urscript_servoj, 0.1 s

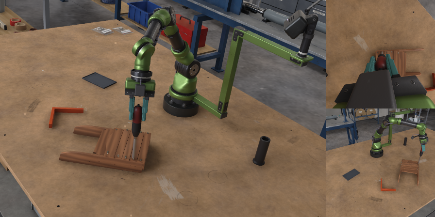R joints 0 32 42 73 -40 79 -35, 462 261 1000, 17 21 -96, 79 -61 0, 31. Camera 1159 1131 1696, -59 -63 -51, -77 62 11
servoj([-0.0038, 0.5652, 0.7340, 1.2790, -0.6970, 1.3769, -0.6166])
rq_move(171)

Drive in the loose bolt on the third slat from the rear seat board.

servoj([-0.0065, 0.5629, 0.7334, 1.2853, -0.6968, 1.3739, -0.6105])
rq_move(255)
